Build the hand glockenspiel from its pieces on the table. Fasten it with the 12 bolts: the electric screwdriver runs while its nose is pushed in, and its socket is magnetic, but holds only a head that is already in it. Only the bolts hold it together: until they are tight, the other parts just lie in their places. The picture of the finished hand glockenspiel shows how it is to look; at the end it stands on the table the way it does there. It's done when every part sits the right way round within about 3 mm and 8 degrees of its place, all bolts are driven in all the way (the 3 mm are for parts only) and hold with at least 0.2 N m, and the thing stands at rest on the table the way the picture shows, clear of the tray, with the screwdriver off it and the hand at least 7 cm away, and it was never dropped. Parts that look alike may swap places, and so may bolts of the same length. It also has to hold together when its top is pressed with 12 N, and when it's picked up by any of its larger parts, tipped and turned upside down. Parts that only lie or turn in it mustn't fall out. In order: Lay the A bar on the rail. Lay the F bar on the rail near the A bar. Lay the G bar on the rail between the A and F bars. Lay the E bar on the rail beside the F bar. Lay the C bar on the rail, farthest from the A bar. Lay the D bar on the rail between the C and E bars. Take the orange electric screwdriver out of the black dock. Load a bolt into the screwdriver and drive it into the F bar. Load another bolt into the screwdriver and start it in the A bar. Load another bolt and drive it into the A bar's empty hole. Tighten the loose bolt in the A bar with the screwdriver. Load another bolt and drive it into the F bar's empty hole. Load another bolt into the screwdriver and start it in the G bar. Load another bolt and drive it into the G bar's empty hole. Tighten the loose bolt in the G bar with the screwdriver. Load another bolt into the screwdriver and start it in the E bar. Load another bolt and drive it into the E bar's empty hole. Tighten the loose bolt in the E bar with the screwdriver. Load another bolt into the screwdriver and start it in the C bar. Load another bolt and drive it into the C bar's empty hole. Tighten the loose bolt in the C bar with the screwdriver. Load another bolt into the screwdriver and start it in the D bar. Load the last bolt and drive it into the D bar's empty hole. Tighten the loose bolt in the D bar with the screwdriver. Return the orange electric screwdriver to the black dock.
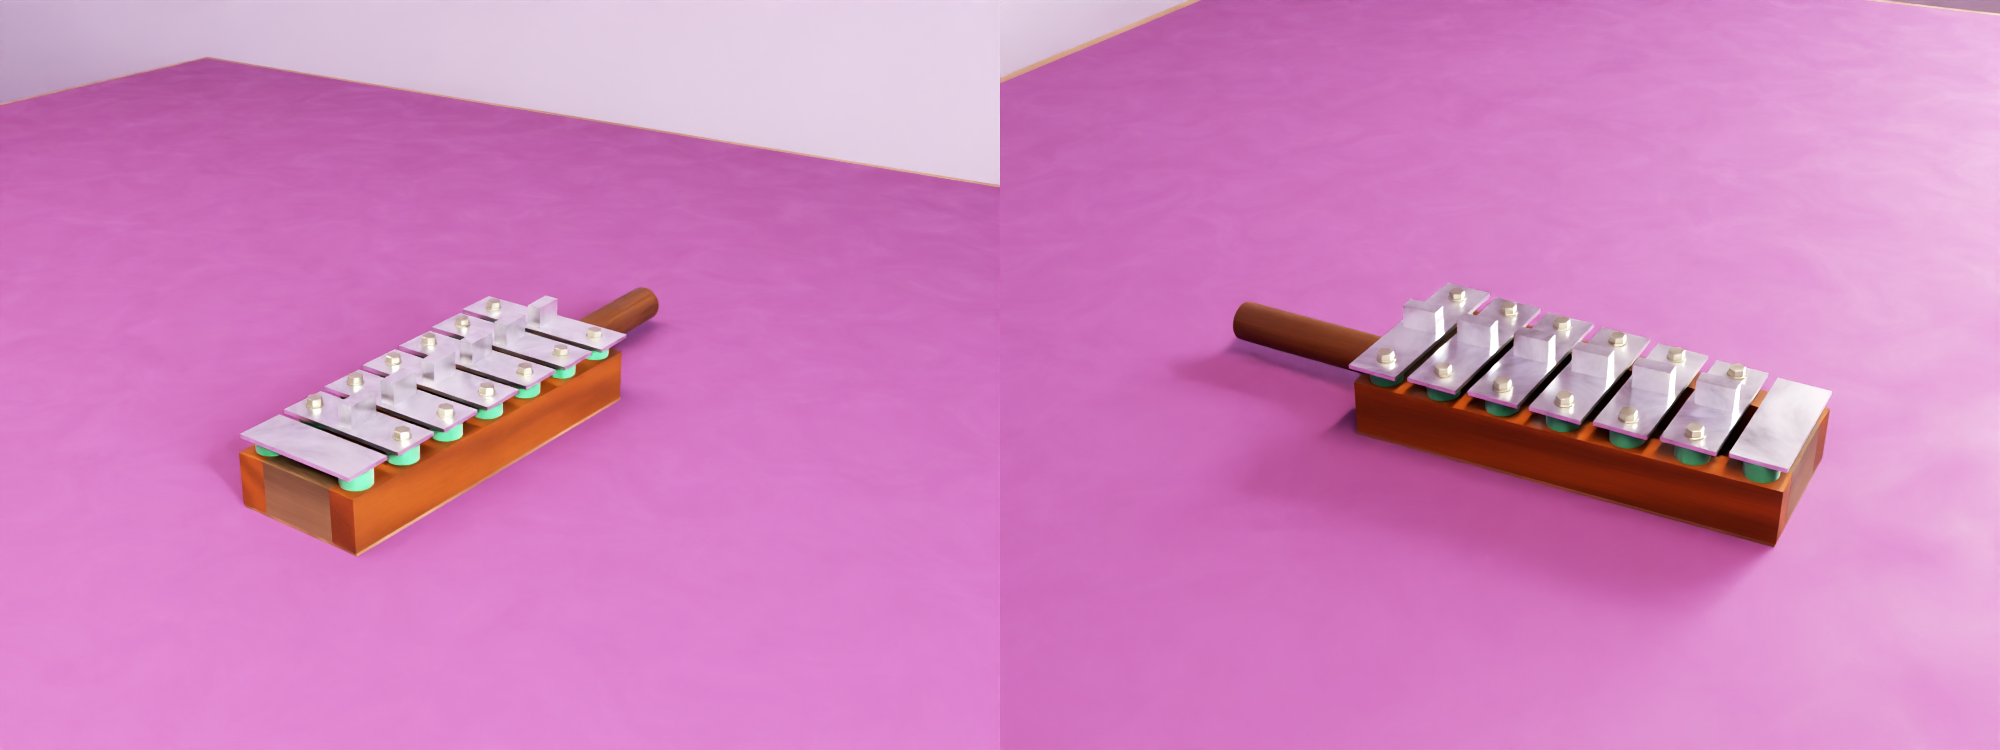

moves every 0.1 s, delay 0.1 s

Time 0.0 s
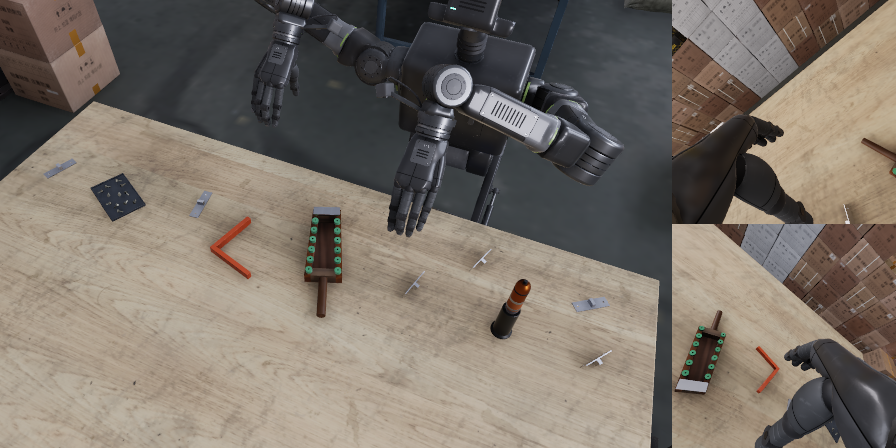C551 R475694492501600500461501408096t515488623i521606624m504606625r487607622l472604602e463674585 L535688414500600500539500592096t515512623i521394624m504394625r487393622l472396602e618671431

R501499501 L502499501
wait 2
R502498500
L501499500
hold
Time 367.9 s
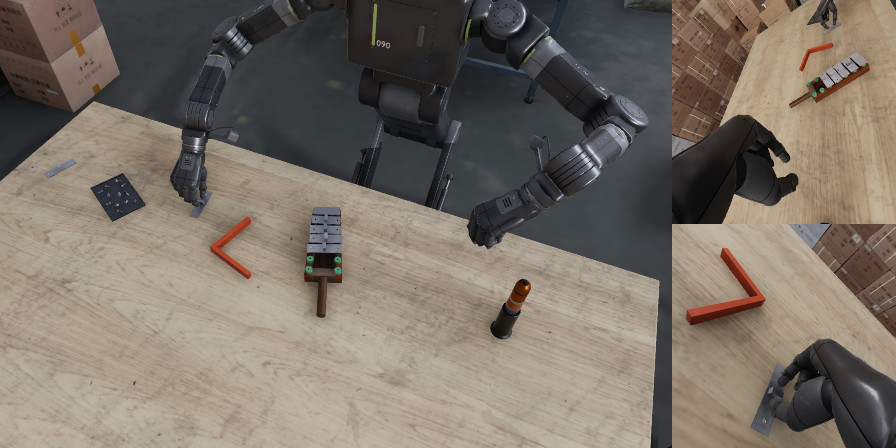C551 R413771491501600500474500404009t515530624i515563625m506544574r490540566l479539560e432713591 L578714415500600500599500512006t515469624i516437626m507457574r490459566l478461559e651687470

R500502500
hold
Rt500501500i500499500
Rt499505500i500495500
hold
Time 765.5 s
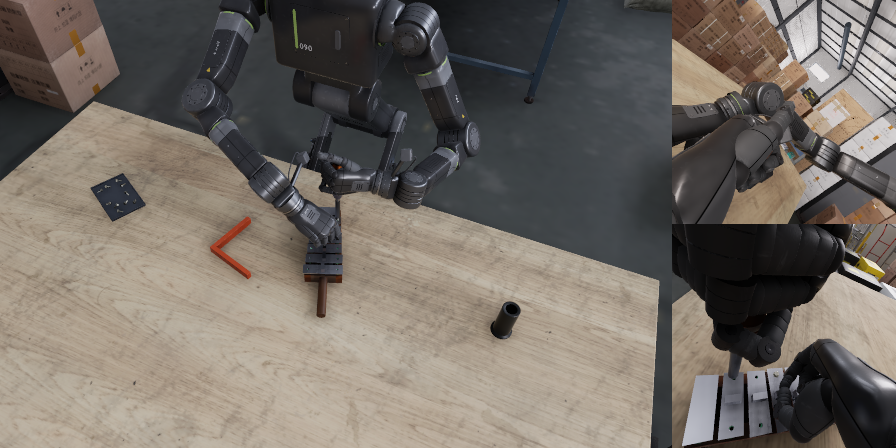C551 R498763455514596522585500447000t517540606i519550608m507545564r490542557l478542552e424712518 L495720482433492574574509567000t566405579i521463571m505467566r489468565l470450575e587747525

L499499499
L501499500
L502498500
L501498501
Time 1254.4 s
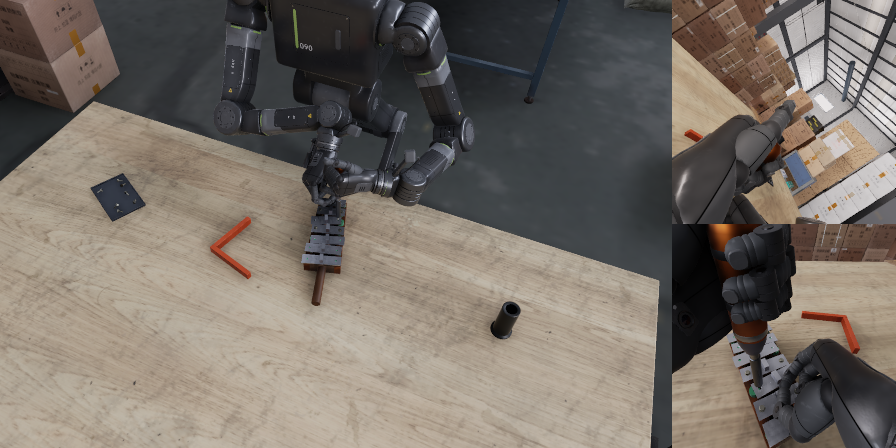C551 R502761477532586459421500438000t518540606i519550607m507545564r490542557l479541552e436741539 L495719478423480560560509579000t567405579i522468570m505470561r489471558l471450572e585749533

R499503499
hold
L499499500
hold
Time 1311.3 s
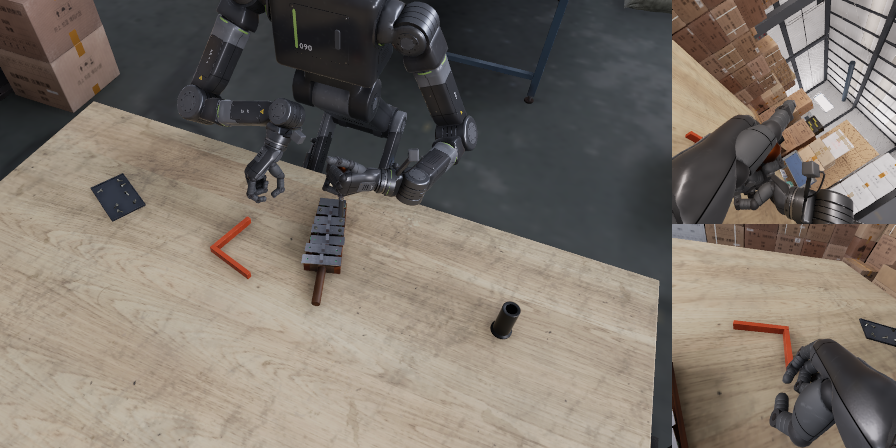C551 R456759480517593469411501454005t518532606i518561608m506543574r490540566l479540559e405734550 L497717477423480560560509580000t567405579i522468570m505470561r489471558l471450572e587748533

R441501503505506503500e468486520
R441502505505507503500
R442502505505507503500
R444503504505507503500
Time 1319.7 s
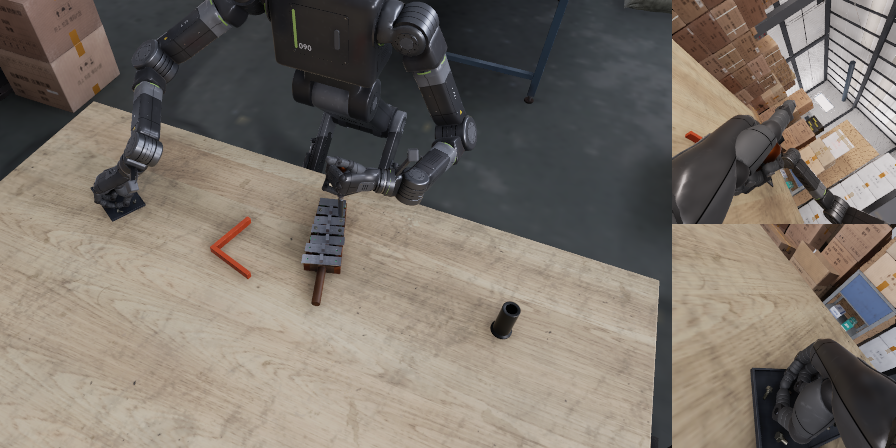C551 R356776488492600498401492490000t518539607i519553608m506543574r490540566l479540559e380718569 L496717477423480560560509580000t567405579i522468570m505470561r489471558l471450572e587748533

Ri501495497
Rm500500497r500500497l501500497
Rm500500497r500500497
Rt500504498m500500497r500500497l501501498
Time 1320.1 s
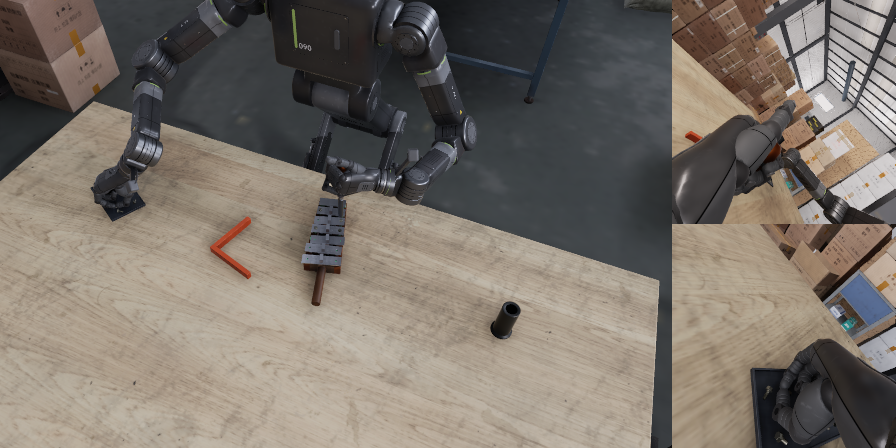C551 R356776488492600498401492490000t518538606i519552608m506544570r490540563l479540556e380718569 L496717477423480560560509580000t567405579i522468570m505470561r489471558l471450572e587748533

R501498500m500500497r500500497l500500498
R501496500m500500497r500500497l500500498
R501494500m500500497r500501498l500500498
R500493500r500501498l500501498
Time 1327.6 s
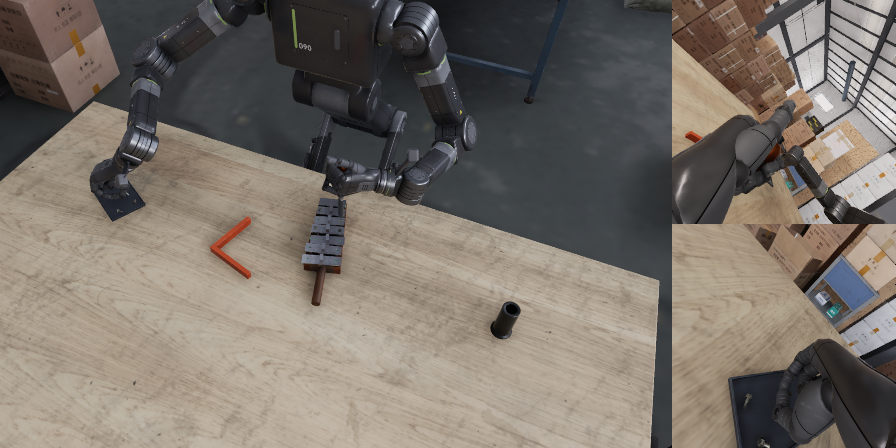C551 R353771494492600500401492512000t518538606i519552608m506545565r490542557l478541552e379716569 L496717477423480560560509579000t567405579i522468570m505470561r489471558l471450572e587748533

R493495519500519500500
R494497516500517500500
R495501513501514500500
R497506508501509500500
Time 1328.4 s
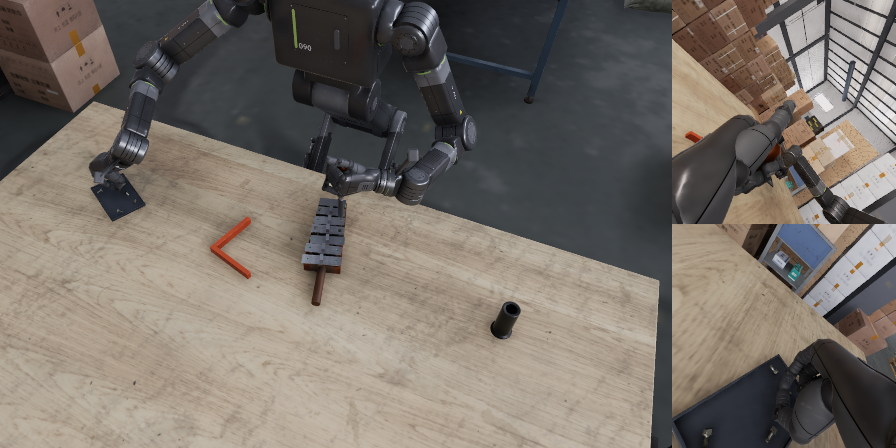C551 R350774503493600504409492541000t518538606i519552608m506545565r490542557l478541552e381719569 L496717477423480560560509580000t567405579i522468570m505470561r489471558l471450572e587748533

R501505500
R501503500t500502499i500498499
Rt500499500i500501500
hold
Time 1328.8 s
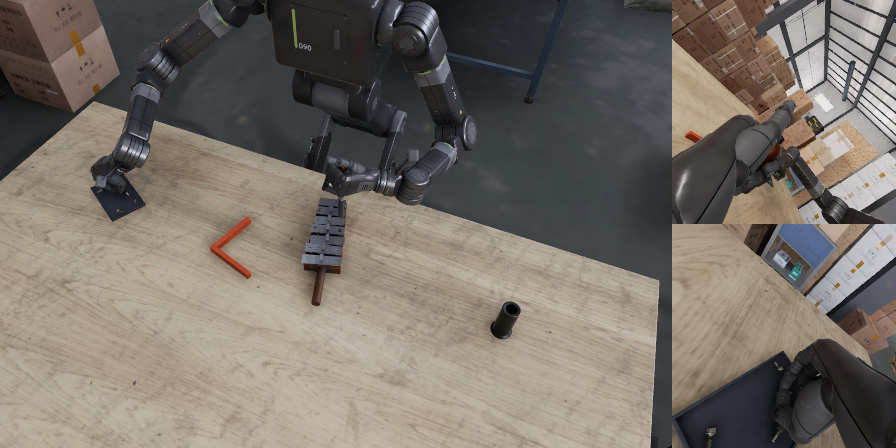C551 R350776503492600503409492541000t518538606i519552608m506545565r490542557l478541552e381719569 L496717477423480560560509580000t567405579i522468570m505470561r489471558l471450572e587748533

Rt500498500i500502500
Rt500495500i499507500m500500502r500500502l500500502
Rt500493501i499509500m500501504r500498503l500500503
Rt500496500m500499504r500499506l500500503
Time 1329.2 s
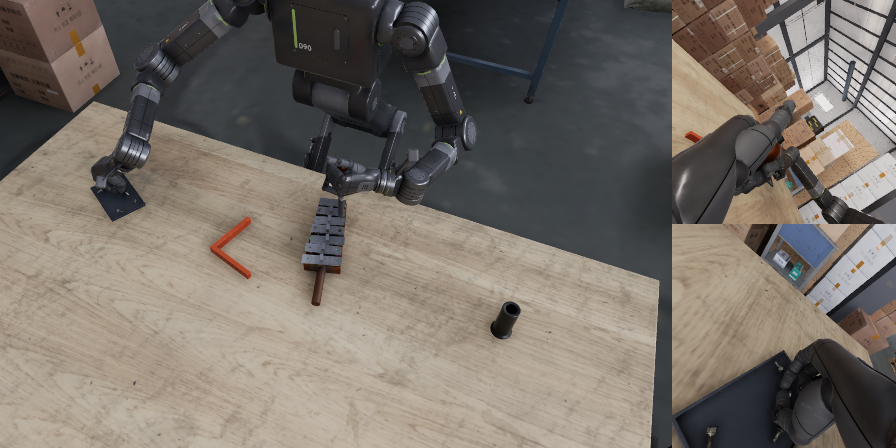C551 R350776503492600503409492541001t517535606i519556608m506545566r490542558l478541553e381719569 L496717477423480560560509580000t567405579i522468570m505470561r489471558l471450572e587748533

Rt500499500m500500503l501498504
Rm500498505r500500504
Rm500499505l500499502
R501497500m500500502r500500502l500500502
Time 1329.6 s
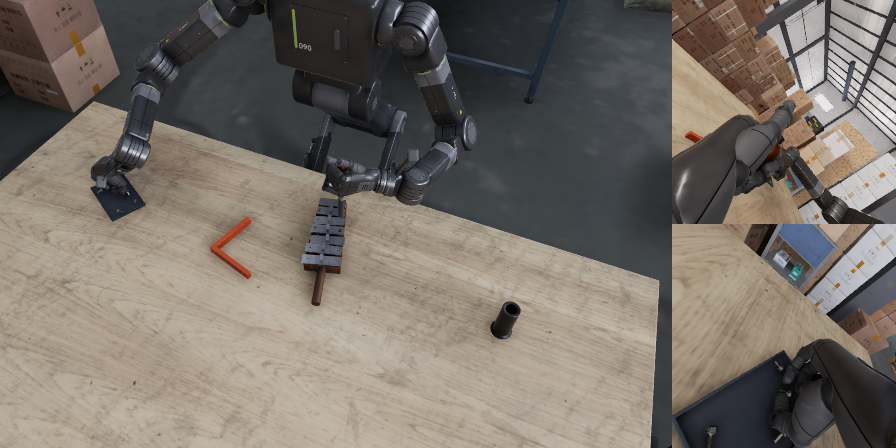C551 R350776503492600503409492541005t517532606i518562608m506543572r490540564l479539558e381719569 L496717477423480560560509580000t567405579i522468570m505470561r489471558l471450572e587748533

R501495501m500500502
R500491501
R499488501
R499488501
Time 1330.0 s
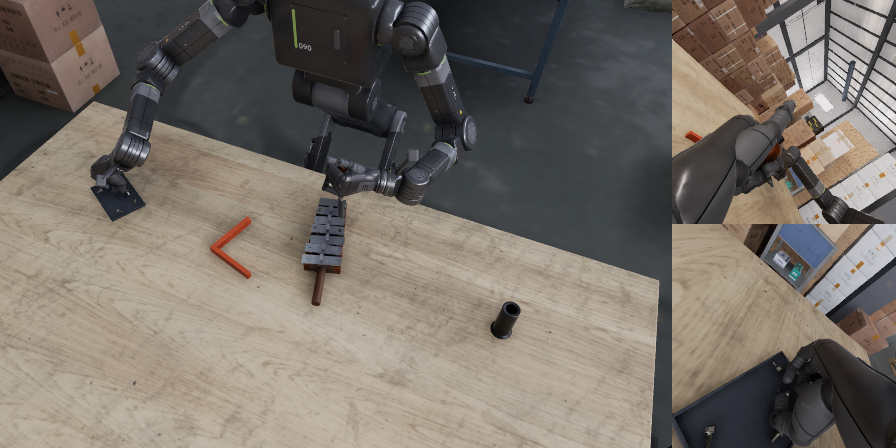C551 R350773503492600503409492541005t517532606i518562608m506543574r490540566l479540559e381719569 L496717477423480560560509579000t567405579i522468570m505470561r489471558l471450572e587748533

R500491500
R500494500
hold
hold
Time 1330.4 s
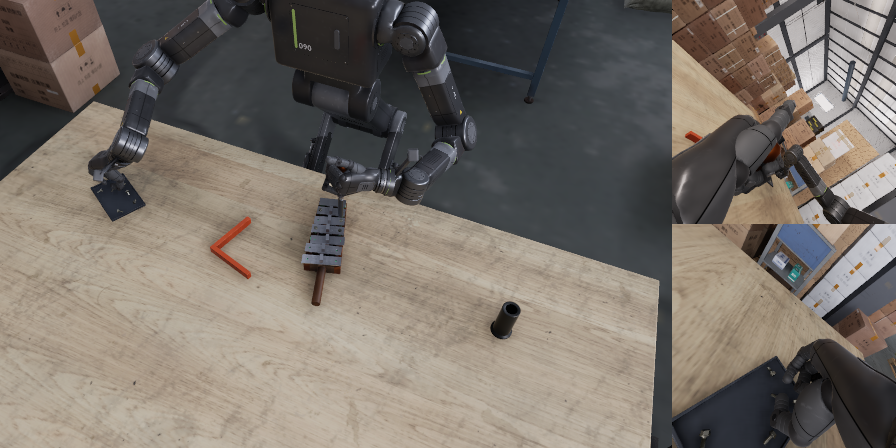C551 R349771503492600503409492541005t517532606i518562608m506543574r490540566l479540559e380718569 L496717477423480560560509580000t567405579i522468570m505470561r489471558l471450572e587748533

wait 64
R501498500499498500500
R501498500499495499500e495495506
R500498500499491499500
R500498500499487498500
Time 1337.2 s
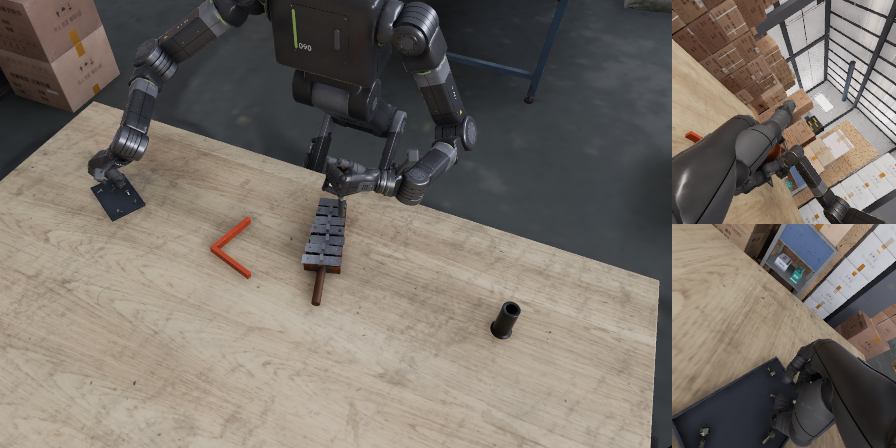C551 R349771503493600502407493535005t517532606i518562608m506543574r490540566l479540559e379716571 L496717477423480560560509580000t567405579i522468570m505470561r489471558l471450572e587748533

R500498500499483497500
R500498501498481497500
R501499501498481497500
R501499501498481496500
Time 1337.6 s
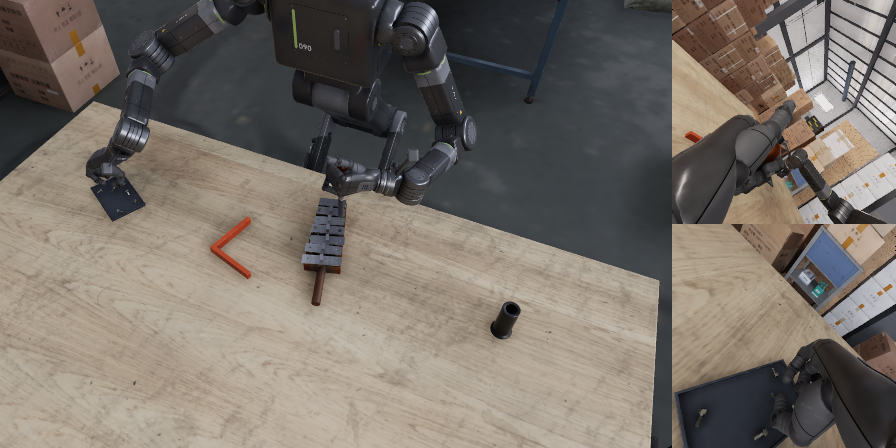C551 R350770503496600499401496514005t517532606i518562608m506543574r490540566l479540559e376714579 L496717477423480560560509579000t567405579i522468570m505470561r489471558l471450572e587748532

R500499500498480496500
R499498500498480497500
R500498500498481497500
R500499500498481497500
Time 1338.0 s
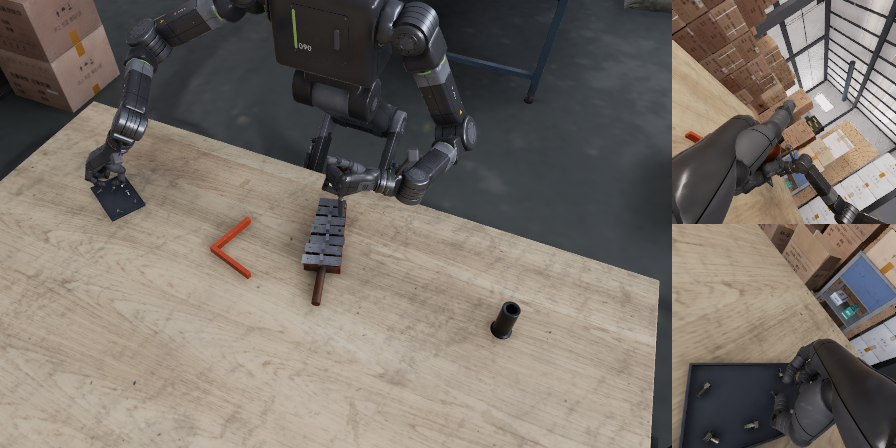C551 R350770503502600497401501487005t517532606i518562608m506543574r490540566l479540559e373710587 L496717478423480560560509579000t567405579i522468570m505470561r489471558l471450572e587748532

R500499500498480496500
R500499501498480496500
R500499501498481497500
R500500500498481497500
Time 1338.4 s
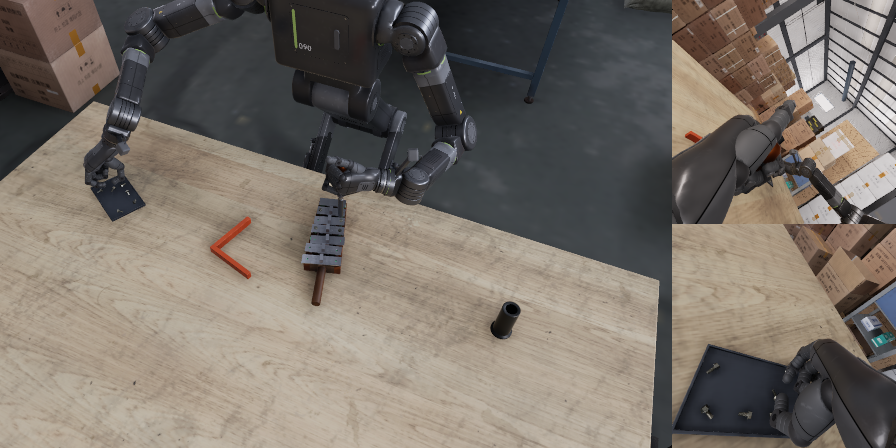C551 R350770503508600496408505460005t517532606i518562608m506543574r490540566l479540559e372705594 L496717478423480560560509579000t567405579i522468570m505470561r489471558l471450572e587748532

R499500500498481497500e496487511
R499500500498481497500
R499500500498481496500
R500500500498481496500
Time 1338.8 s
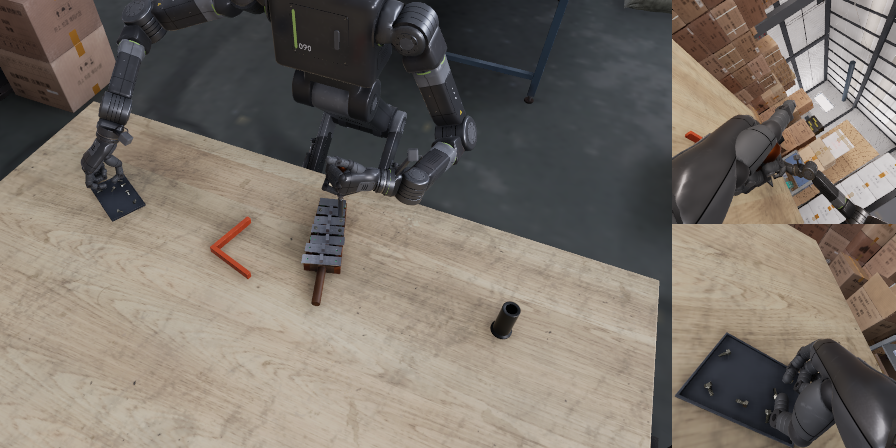C551 R350771503513599496423508437005t517532606i518562608m506543574r490540566l479540559e371701597 L496717478423480560560509580000t567405579i522468570m505470561r489471558l471450572e587749532

R500500500498480497500
R500500499498480497500
R500500499498480497500
R500500499498481497500
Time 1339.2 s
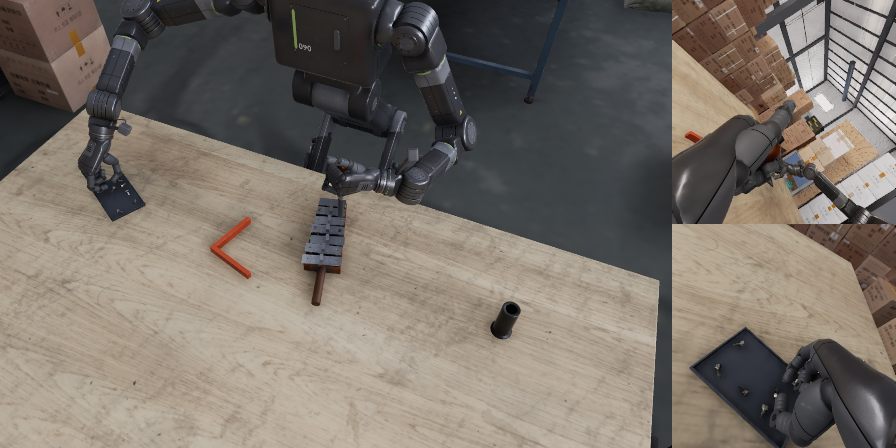C551 R350771503519598498444509418005t517532606i518562608m506543574r490540566l479540559e370700598 L496717478423480560560509580000t567405579i522468570m505470561r489471558l471450572e587749532

R500501499498481497500
R500500499498480496500
R501499499498480496500
R501499499498480497500
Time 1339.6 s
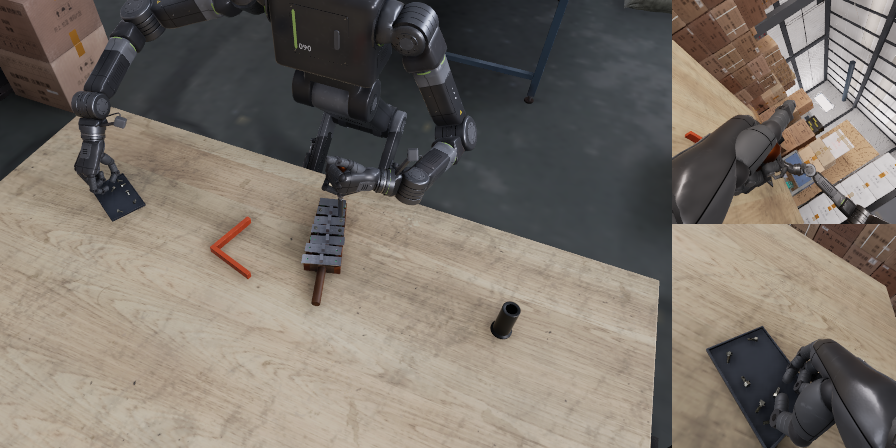C551 R350771503524597501468509406005t517532606i518562608m506543574r490540566l479540559e371702595 L496717478423480560560509580000t567405579i522468570m505470561r489471558l471450572e587749532

R501499499498480497500
R500498499498480497500
R500498499498480497500
R500498499499481497500
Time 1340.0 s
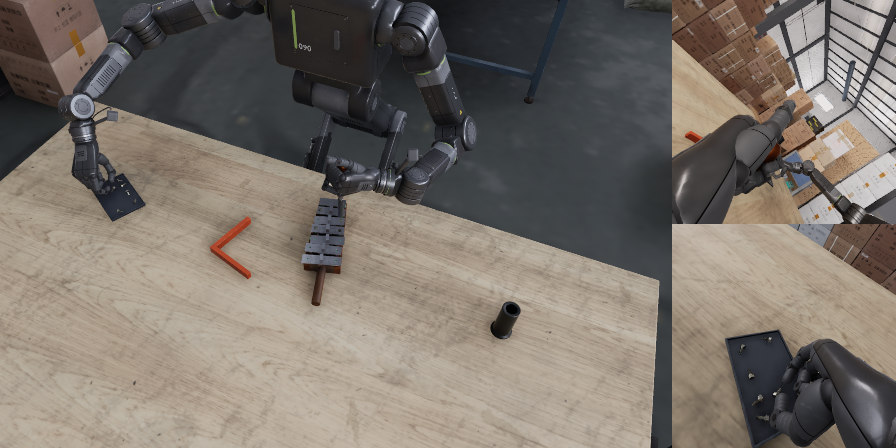C551 R350771503527596506496507400005t517532606i518562608m506543574r490540566l479540559e372706589 L496717478423480560560509580000t567405579i522468570m505470561r489471558l471450572e587749532

R500498499499481497500
R501498499498481497500
R501499499498480497500
R501499499498481497500
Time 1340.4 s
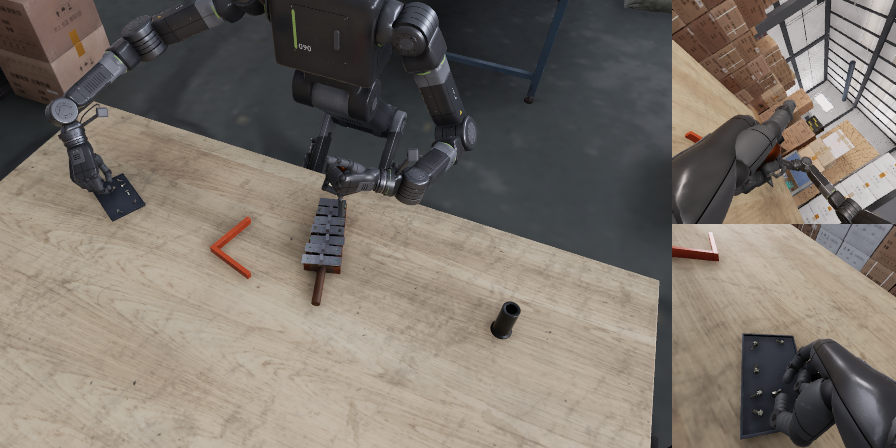C551 R350771503530595512526504404005t517532606i518562608m506543574r490540566l479540559e373708578 L496717478423480560560509580000t567405579i522468570m505470561r489471558l471450572e587749532

R502500499499482497500
R502502500499484498500
R501504500499488499500
R501506501500493499500
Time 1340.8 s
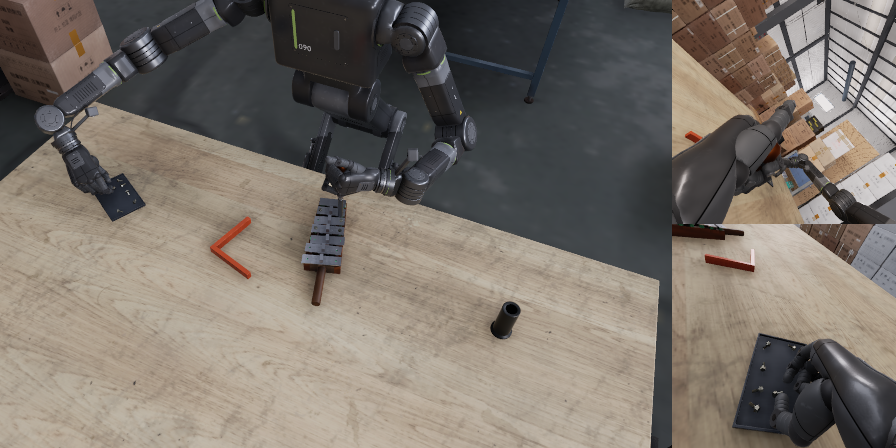C551 R350772503530594516546501411005t517532606i518562608m506543574r490540566l479540559e376708565 L496717477423480560560509580000t567405579i522468570m505470561r489471558l471450572e587749532

R501506501
R501504501500499500500
R501501500500499501500
hold
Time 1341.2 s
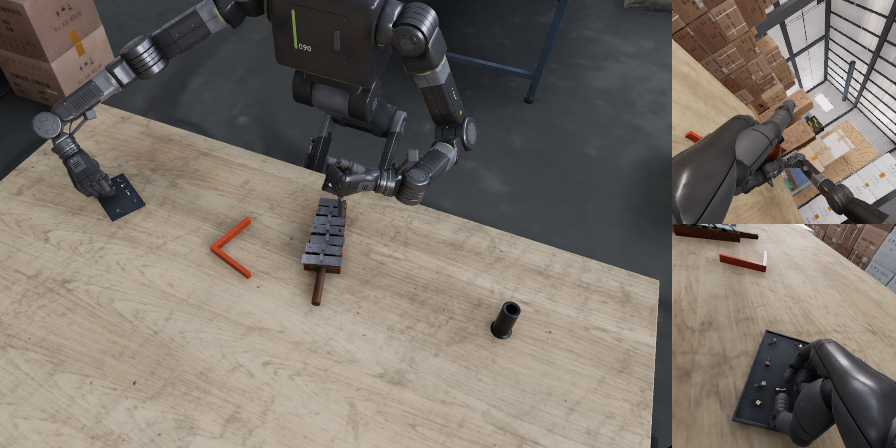C551 R351774503530594517549500413005t517532606i518562608m506543574r490540566l479540559e377708561 L496717477423480560560509580000t567405579i522468570m505470561r489471558l471450572e587749532

hold
hold
R500499501
hold
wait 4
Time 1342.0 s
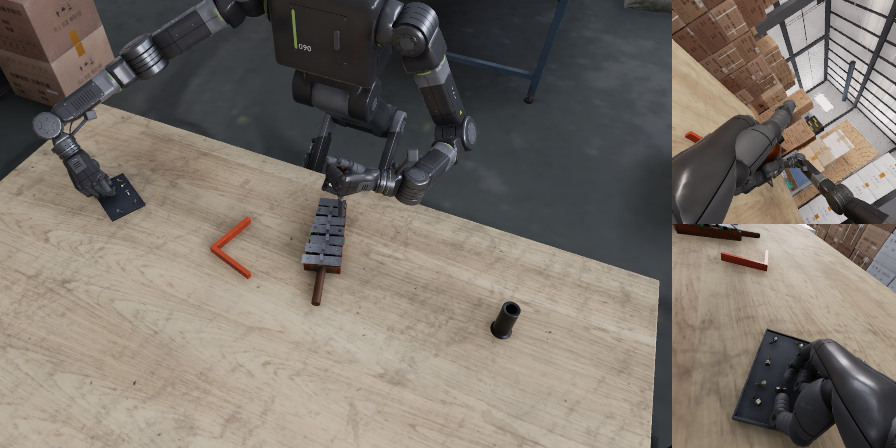C551 R351774503529594517550500413005t517532606i518562608m506543574r490540566l479540559e377708561 L496717477423480560560509580000t567405579i522468570m505470561r489471558l471450572e587749532

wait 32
R501500499
R501501499500501500500
R501503499
R501504500
R501504500
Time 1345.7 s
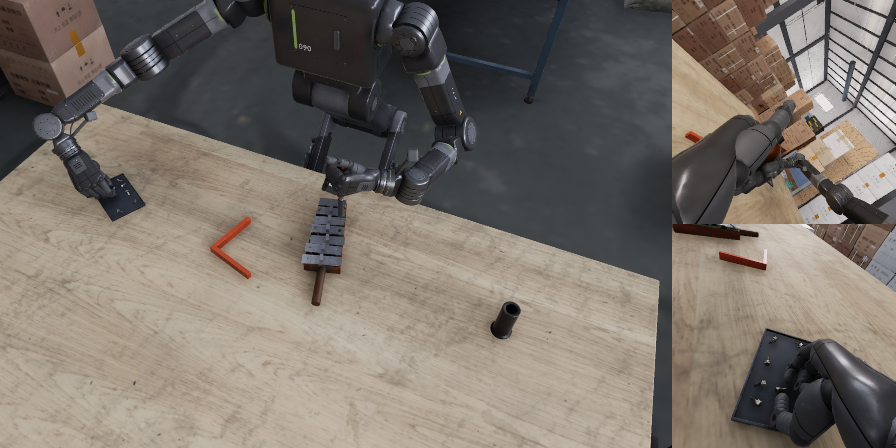C551 R351776503530594517549500413005t517532606i518562608m506543574r490540566l479540559e378708560 L496717477423480560560509580000t567405579i522468570m505470561r489471558l471450572e587749532

R501503500
hold
hold
hold
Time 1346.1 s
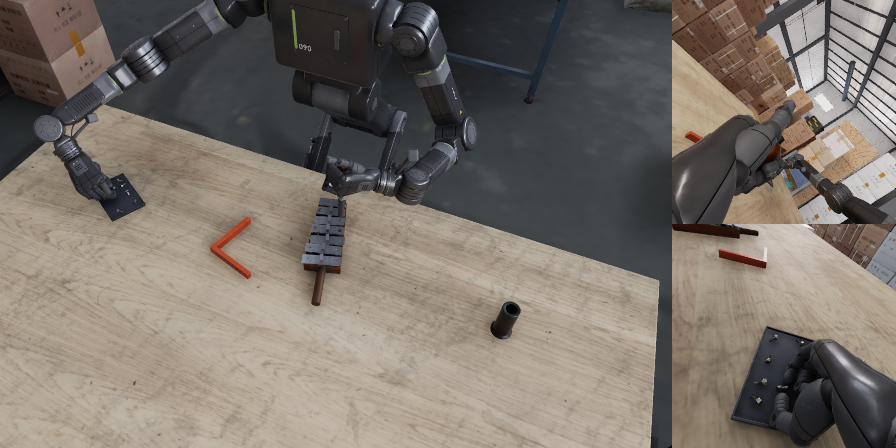C551 R351776503530594517549500413005t518532606i518562608m506543574r490540566l479540559e378708559 L496717478423480560560509579000t567405579i522468570m505470561r489471558l471450572e587749532

Rt500505500i500495500
hold
Ri501495500
Ri501495500
Ri501495500
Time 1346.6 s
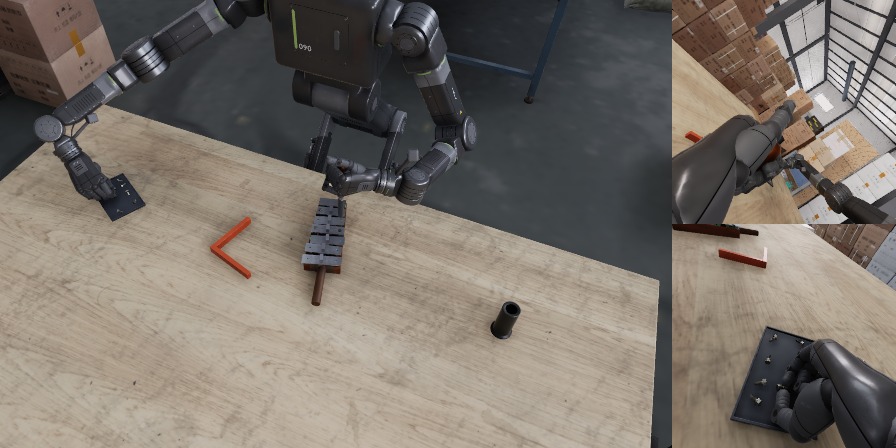C551 R351776503530594517549500413000t518537606i519556608m506543574r490540566l479540559e378708559 L496717477423480560560509580000t567405579i522468570m505470561r489471558l471450572e587749532

Ri500495500
Rt500502500
Rt500503500
Rt500500499i500499499
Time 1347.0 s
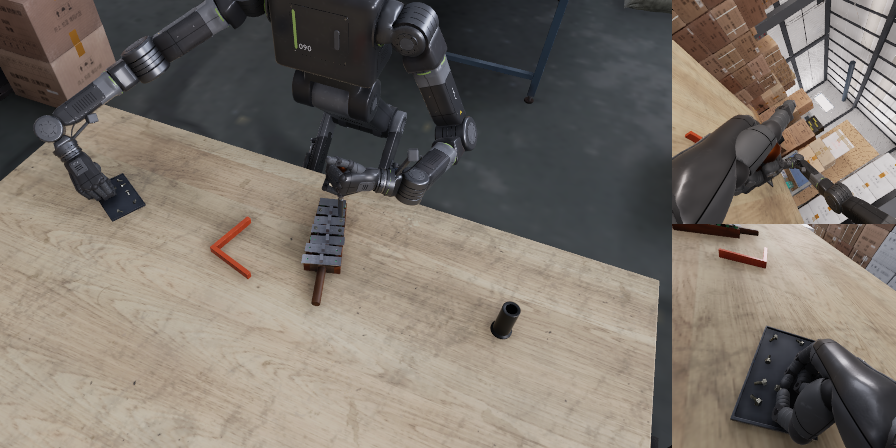C551 R351776503530594517549500413000t518538606i519552608m506543574r490540566l479540559e378708559 L496717478423480560560509580000t567405579i522468570m505470561r489471558l471450572e587749532

R501499501t500502498i501497498m500500497r500500498l500500498
R501496500r500500497
R501493500t500503499i501496498m500500497l501500497
R501492500m500500497r500500497
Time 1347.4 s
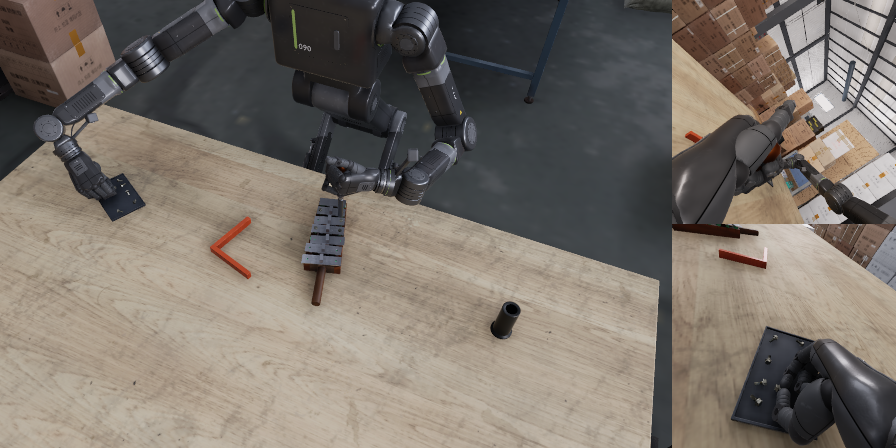C551 R351775503529594517549500413000t518538605i520552607m506543571r490540563l479540557e378708561 L496717477423480560560509580000t567405579i522468570m505470561r489471558l471450572e587749532

R500493500m500500497r500500497l500500498
R500495500m500500497l500500498
Rm500500497r500500497l500500498
Rm500500497l500501498
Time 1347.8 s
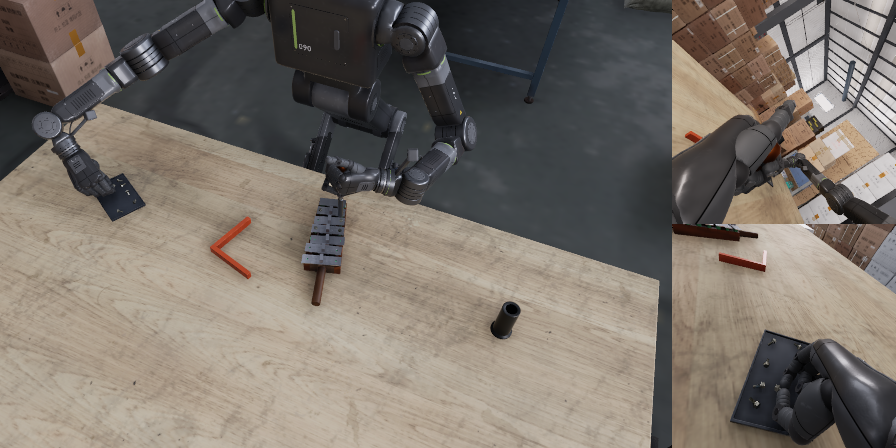C551 R351774503530594517549500413000t518538606i520552608m507543567r490540560l479540554e377708561 L496717477423480560560509580000t567405579i522468570m505470561r489471558l471450572e587749532

Rr499501498
Rm500501498l500501499
Rl500501499
Rm500501499r500501499
hold
Rr500501499
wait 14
Rt501503499
hold
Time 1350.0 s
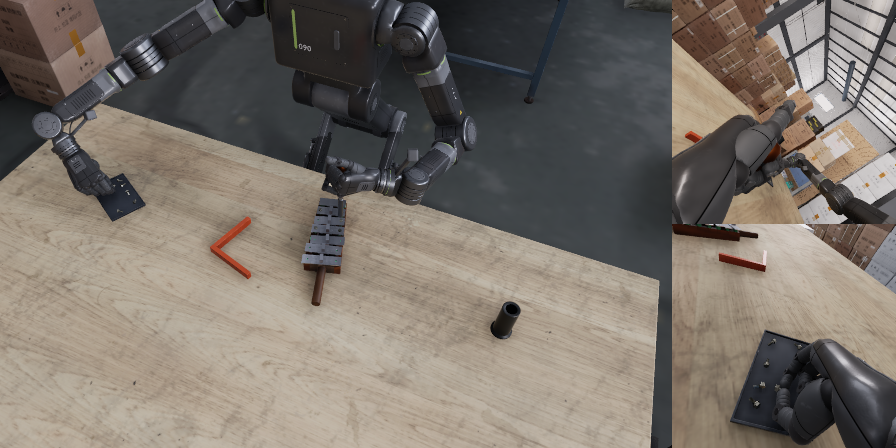C551 R351774503530594517549500413000t518538606i520552608m507544564r490542557l478541552e377708561 L496717477423480560560509580000t567405579i522468570m505470561r489471558l471450572e587749532

hold
hold
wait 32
R502496500500501499500 L500495501500501500500
R504493499501501499500 L498489502500502500500
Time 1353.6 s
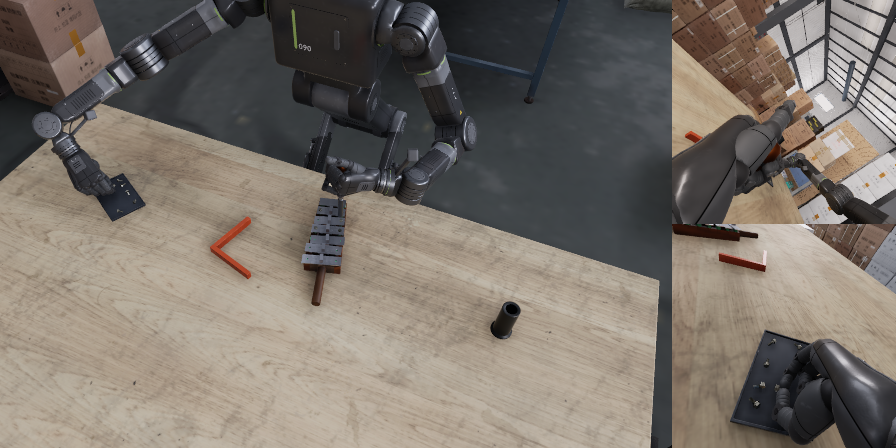C551 R351773502530594517549500413000t518538606i520552608m507544564r490542557l478541552e377708562 L496717478423480561560509579000t567405579i522468570m505470561r489471558l471450572e587749532

R510487497502501496500 L496478505500505500500
R519482493503501493500e497497506 L494466509499507500500
R530478488504502488500 L491458513499509500500
R538476485505504485500 L488457517500511499500
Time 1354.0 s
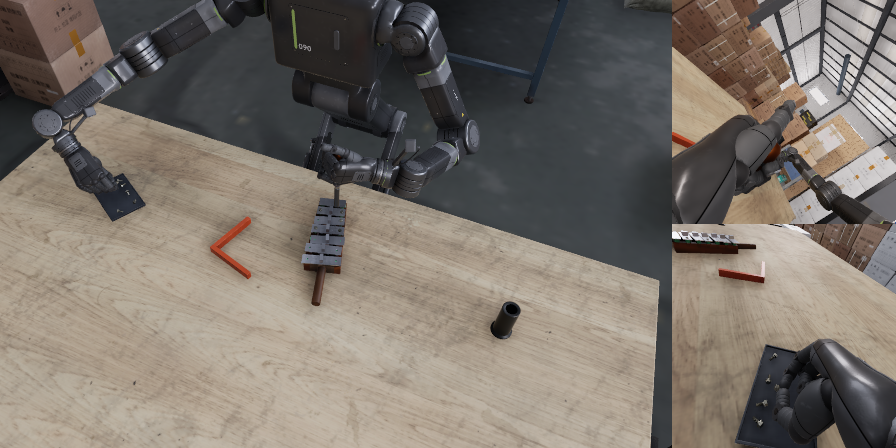C551 R358767500539590520547499412000t518538606i520552608m507544564r490542557l478541552e376707564 L493705481429480568567509573000t567405579i522468570m505470561r489471558l471450572e588746524

R544476482506504483500 L485464520500511499500
R547477481506504482500 L481472523500510500500
R549479480506504481500 L482482522500508500500
R548479481506505481500e505508498 L487490517500505500500
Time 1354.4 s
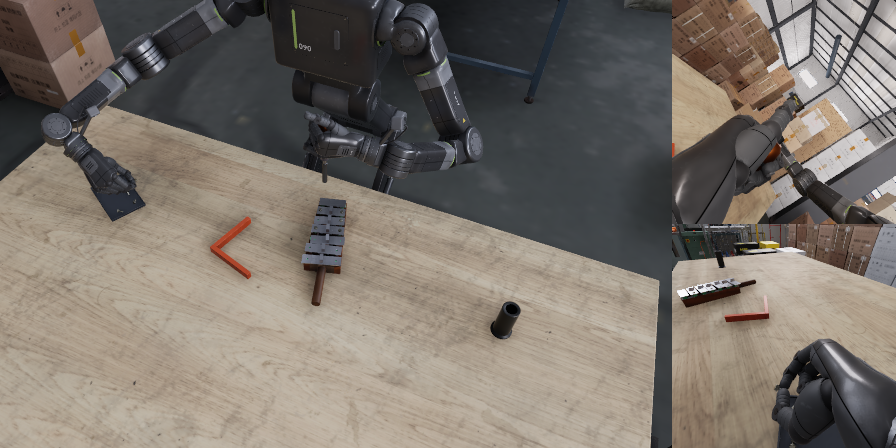C551 R377758492561576524541496409000t518538606i520552608m507544564r490542557l478541552e378711564 L487693490439479577577509563000t567405579i522468570m505470561r489471558l471450572e586744514

R548479481506505481500 L493495510500503500500
R548481481506504482500 L498498505
R549485479507504482500 L500499501499500500500
R551490476507504481500 L501499500
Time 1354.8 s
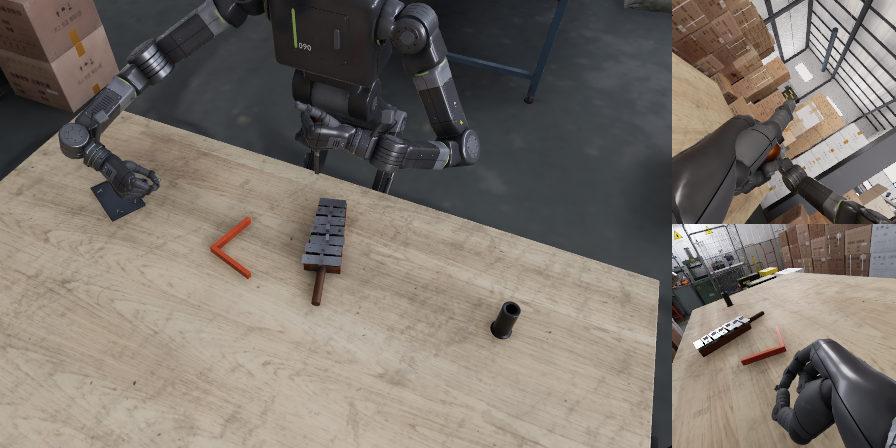C551 R397750484579555526534495406000t518538606i520551608m507544564r490542557l478541552e381715563 L485692493442479578579509561000t567405579i522468570m505470561r489471558l471450572e585744514

R552494477506505481500e514518491
R554496479506505481500
R553496481506504482500
R553495481506504482500
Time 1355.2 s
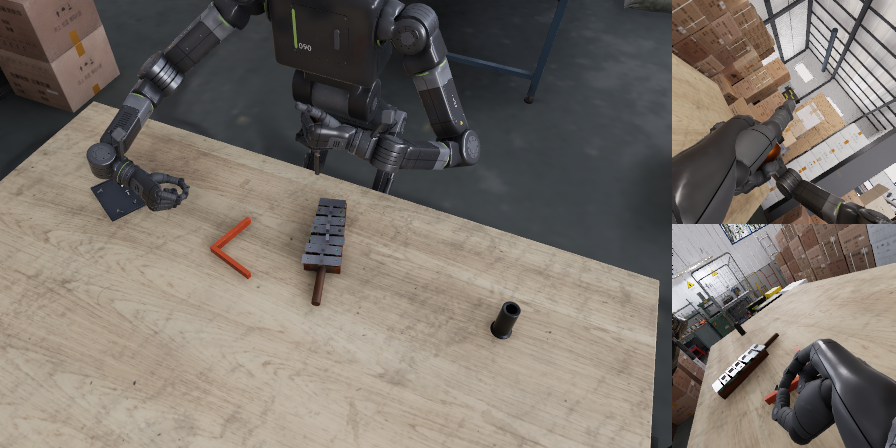C551 R419747475592530525527495404000t518538606i520551608m507544564r490542557l478541552e387723559 L485692492441479578579509561000t567405579i522468570m505470561r489471558l471450572e585744514

R553495481506505482500
R553493481506505482500 L501499501
R553493481506505482500e524520492
R552494480506504482500
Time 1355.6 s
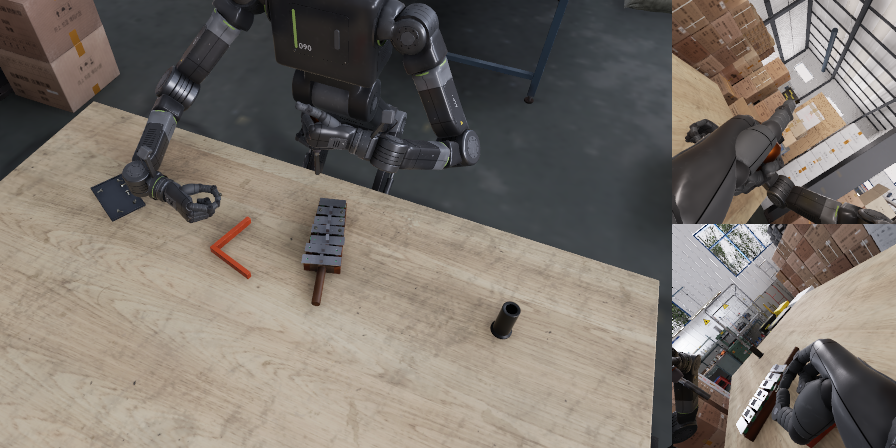C551 R441743466598504520520497402000t518538606i520551608m507544564r490542557l478541552e397732556 L485692493441479578579509561000t567405579i522468570m505470561r489471558l471450572e585744514

R550497482506504483500
R546497483506504484500
R536498488505504487500
R525499492503502492500
